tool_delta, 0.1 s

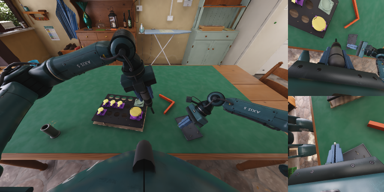R 200 473 261, -58 80 -17, 2 22 98, 2. L 9 277 282, 29 95 8, 95 -30 9, 35. Base. Head 0 44. Camera 539, 0 70 72, 100 0 0

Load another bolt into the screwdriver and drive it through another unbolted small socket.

R514498503502511478498 L470538516493501503491 B500500500
